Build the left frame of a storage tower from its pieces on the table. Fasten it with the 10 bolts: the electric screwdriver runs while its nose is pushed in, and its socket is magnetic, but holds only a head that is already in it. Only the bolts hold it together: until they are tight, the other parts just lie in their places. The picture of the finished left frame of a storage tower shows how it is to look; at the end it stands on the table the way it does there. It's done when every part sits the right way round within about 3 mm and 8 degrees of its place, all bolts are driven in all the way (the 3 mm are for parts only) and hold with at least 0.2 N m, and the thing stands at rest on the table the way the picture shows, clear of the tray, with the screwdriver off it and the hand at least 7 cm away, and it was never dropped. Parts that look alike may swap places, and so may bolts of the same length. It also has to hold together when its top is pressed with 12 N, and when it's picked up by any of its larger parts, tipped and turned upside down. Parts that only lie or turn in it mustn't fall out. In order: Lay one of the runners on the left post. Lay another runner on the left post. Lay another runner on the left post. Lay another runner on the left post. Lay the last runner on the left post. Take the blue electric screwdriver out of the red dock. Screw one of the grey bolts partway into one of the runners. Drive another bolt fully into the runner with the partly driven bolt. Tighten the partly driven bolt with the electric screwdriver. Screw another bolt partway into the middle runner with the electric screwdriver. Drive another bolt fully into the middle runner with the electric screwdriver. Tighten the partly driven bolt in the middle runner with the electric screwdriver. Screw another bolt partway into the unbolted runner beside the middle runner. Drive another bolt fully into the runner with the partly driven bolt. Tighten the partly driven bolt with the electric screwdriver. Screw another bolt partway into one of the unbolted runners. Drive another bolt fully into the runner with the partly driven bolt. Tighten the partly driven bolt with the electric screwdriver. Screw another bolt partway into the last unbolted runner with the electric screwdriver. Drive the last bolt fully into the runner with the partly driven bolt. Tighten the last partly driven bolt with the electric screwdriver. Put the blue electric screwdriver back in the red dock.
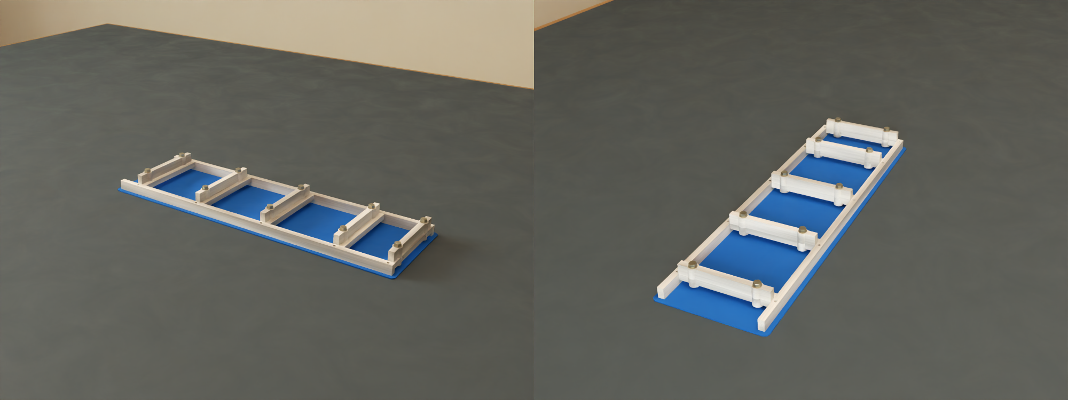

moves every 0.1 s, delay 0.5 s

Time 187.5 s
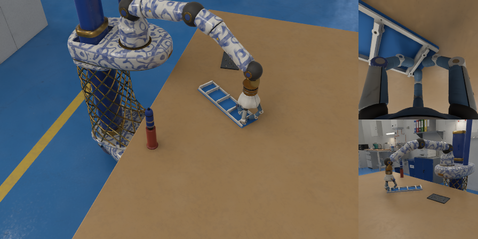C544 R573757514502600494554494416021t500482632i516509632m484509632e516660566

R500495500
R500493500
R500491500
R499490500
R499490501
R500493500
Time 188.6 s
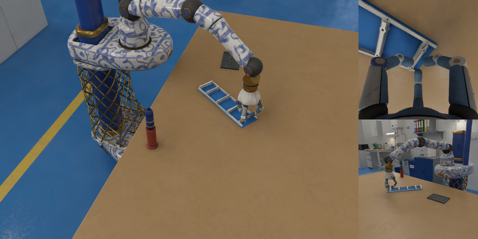C544 R572753514502600494554494416022t500481632i517509632m483509632e515657567

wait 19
R500500500
hold
hold
hold
hold
R500499500
R500496500
R500492500
R500487500
R500485500
R500487500
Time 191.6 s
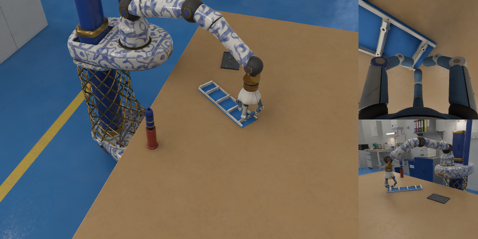C544 R572752514502600494554494416022t500481632i517509632m483509632e515656567

R500491500
R500495500
hold
hold
hold
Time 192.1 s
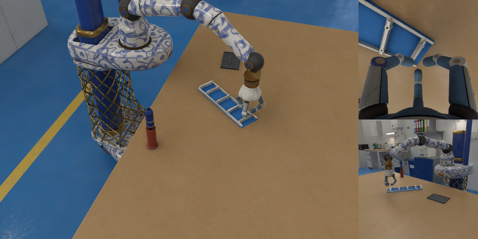C544 R572746514502600494554494416022t500481632i517509632m483509632e515653567

hold
Rt500498502i501501502m498501502
Rt500486510i512507510m488507510
Rt500466516i531518516m469518516
Rt500451512i543525512m457525512
Rt500456503i540523503m460523503
Rt500471498i526515498m474515498
hold
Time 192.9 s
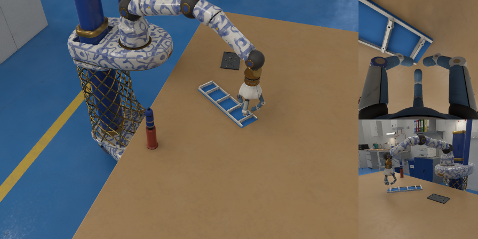C544 R572745514502600494554494416024t500480634i518510634m482510634e515652567

Rt500495499
hold
Rt500501500i499500500m501500500
R497498499t500505500i495497500m505497500
R493496497t500506500
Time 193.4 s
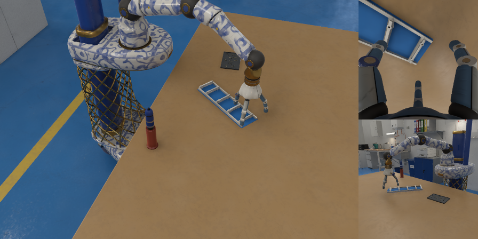C544 R572745514502600494554494416138t500423648i567539648m433539648e515652567

R485490494m507496499
R477484491t500503499i497498499m503498499
R468479489t500508500i492496500m506496500
R462477487t500510500i492495500
R458476486t500509500i490494500m508495500
R457475486501500501500t500507500i496498500m504498500
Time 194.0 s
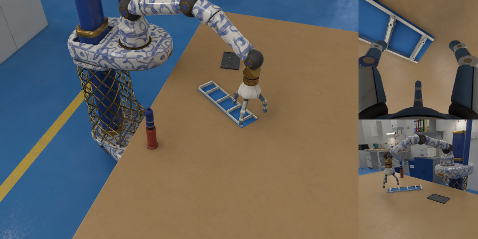C544 R570744513502600494554494416137t500423647i566538647m434538647e514651567

R458475485t500506500i494497500m507496500
R458475485t500505500m504498500
R458475485500500501500t500506500i491495500m508496500
R458474485t500507500i491494500m510495500
R458474485t500507500i490494500m510494500
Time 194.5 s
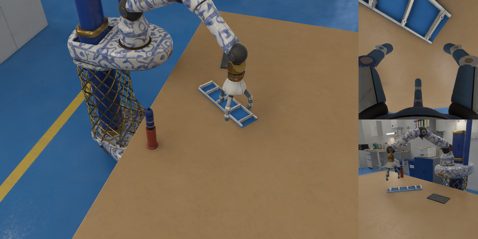C544 R552732507503600494554493416113t500435647i555532647m443532647e505635566

R458473486t500506500i496498500m509494500
R458474486t500506500i494497500m510494500
R458475485t500506500m504498500
R457477485t500509500i496497500m505498500
R456479485t500505500i496497500
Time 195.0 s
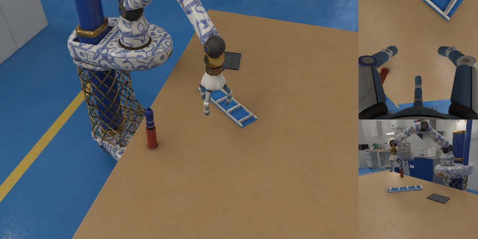C544 R530719500502600494555494417091t500445647i545526647m454527647e492622566

R455483485502501501500t500505500i496498500
R453487484t500504499i494497499m506496499
R452491483503501501500t500512497i485492496m515491496
R452494483503502501500t500501500i499500500m499500500
R455497483503502501500i504502501
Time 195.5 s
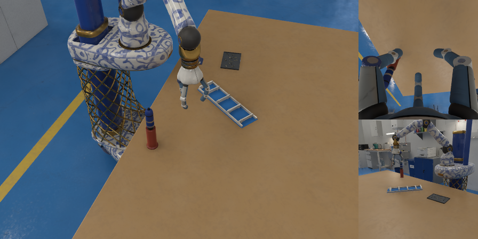C544 R510707494502600494555494417072t500455647i539522647m463521647e479614566

R460498486502501502500
R470498489
R480498492501501501500
R489499495
hold
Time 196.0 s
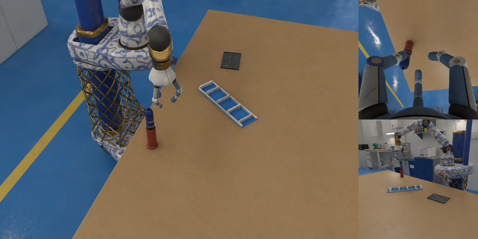C544 R483701485501600498553498415053t500463646i530517646m471517646e469613563

hold
hold
hold
hold
R500499500
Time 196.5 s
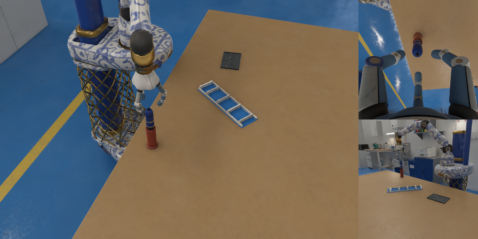C544 R471700481500600501552501414063t500461647i534520647m466520647e464615558

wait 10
R499502500
R499504500
R499509501499500501500
R499514501499500502500
R498519502499500502500
R498523501
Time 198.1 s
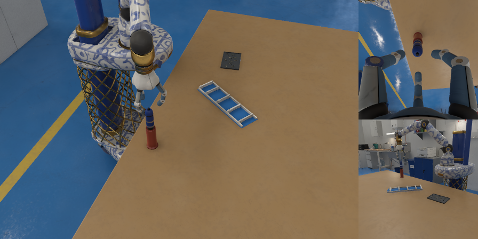C544 R471700481500600501552501414063t500461647i534520647m466520647e464615558

R499527501499500501500
R499528500
R499529500
R499528499
R500526499
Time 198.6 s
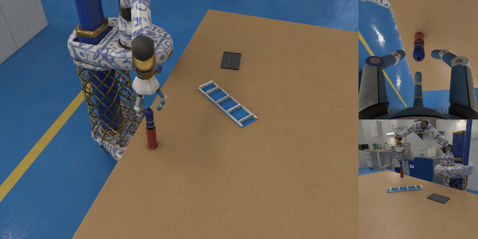C544 R470707482498600499552501414063t500461647i534520647m466520647e465616558

R500523500
R500518500
R500512500
R501506500
hold
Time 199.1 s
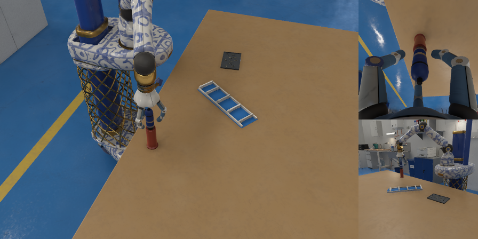C544 R470721481497600499552501414063t500460647i534520647m466520647e466620554

hold
hold
hold
hold
R500500500
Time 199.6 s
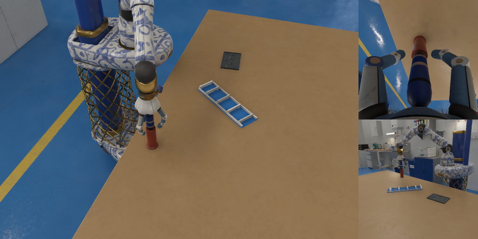C544 R470729481497600499552501414063t500460647i534520647m466520647e467624551

hold
R500501500
R500501501
R500501501
R500501500
R500501500
R500501500
R500501500
R500501500
R500501500
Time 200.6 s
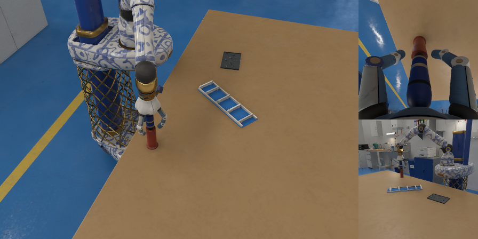C544 R470730482497600499552501414063t500460647i534520647m466520647e467624551

R500502500
R501502500
R500499500
hold
hold
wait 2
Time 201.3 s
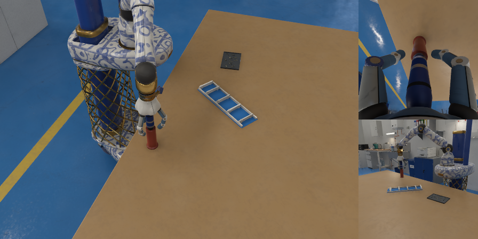C544 R470730481497600499552501414063t500460647i534520647m466520647e467624550

hold
Rm501500500
R501501500t500505500i496498500m504498500
hold
Rt500505500i496498500m504497500
Rt500505500i496498500m504497500
Rt500505500i496498500m504497500
Rt500505500i496497500m504498500
Rt500505500i496497500m505498500
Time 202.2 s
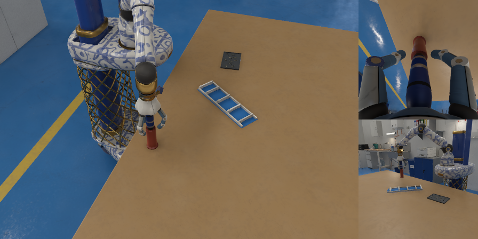C544 R470730481497600499552501414058t500463647i533519647m468519647e467624550

Rt500505500i496498500m505498500
Rt500505500i496498500m504498500
Rt500505500i496498500m504497500
Rt500505500i496498500m504497500
Rt500505500i496498500m504497500
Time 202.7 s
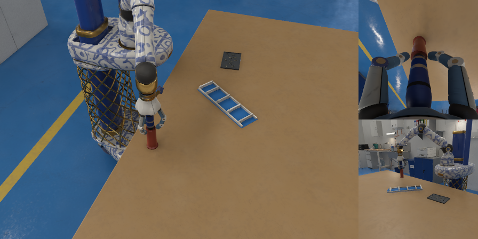C544 R470730481497600499552501414044t500471646i527515646m473515647e467624550

Rt500499500i501500500m505498500
Rt500499500i500500499m505498500
Rm505498500
Rm505497500
Rm505497500
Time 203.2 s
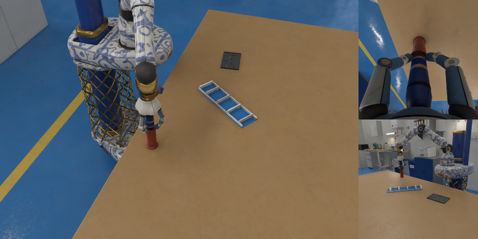C544 R470730481497600499552501414031t500478647i522513647m480511647e467624550

Rm505497500
R500500500t500508497i491495497m509494495
Rt500520490i477486487m523487483
Rt500529482i465480475m534480469
Rt500530481i463478472m535479466
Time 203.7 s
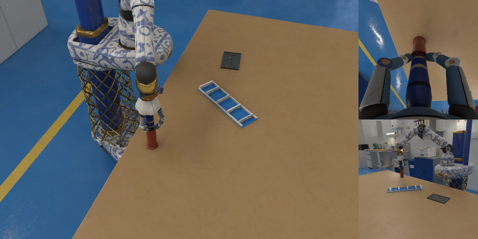C544 R470730481497600499552501414027t500477647i523513646m486509647e467624550

Rt500529482
hold
hold
hold
hold
hold
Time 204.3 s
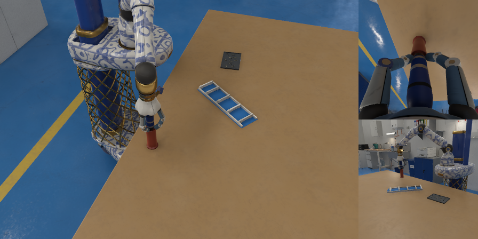C544 R470730481497600499551500414023t500481645i522513646m488507647e467624550

R500498501
R500495501
R501490501
R501483501t500528483
R500477500i467479475m532481469
R499472500
R500465501501500499500
R500460501501500498500i467478475m532480469
R500458500501500498500
R500458500501500498500
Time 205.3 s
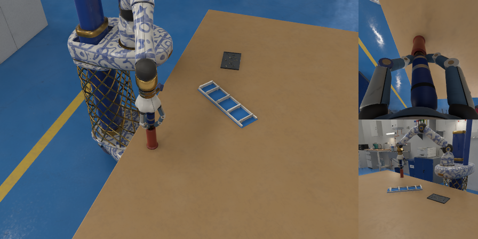C544 R470726481497600499551501414019t500482645i520513645m490506646e467623552

R501467501
R501478501
R501489500
R500495500
hold
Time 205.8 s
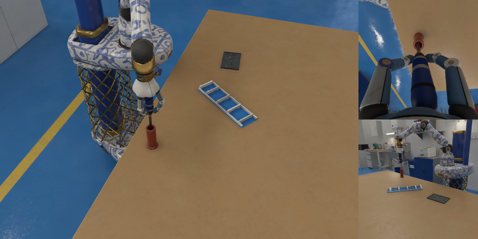C544 R470707482499600500552500414019t500482645i520513646m490506646e465616557

hold
hold
hold
hold
Ri468477475
Rm532480469
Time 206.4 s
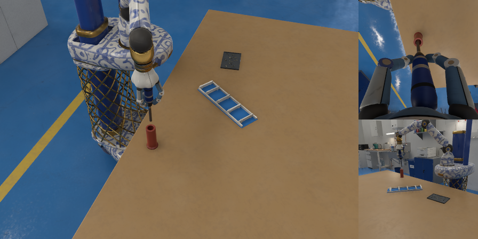C544 R471699482500600500552500414019t500482645i520513646m490506646e464614560

hold
hold
hold
hold
hold
Rm531479469
hold
Ri468477476
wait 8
Rt499528483
Rt499528483
Rt499528483
Rt499528483
Rt499528483
Rt499528483i469477476
R503500504
R506501509t499528482m531479469
R513502517t499528482
R519502525t499528482
R525501532t499528482
R529499537t499528482
R531496539t499528482
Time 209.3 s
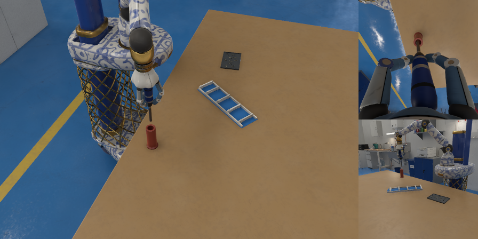C544 R471699482500600500552500414019t500482645i520513646m490506646e464614560

R532492540t499528482i469477477
R531489540501501499500t499528482
R530487539501503499500t499528482
R530489539501507500500t499528482
R531492539501511501500t499528482
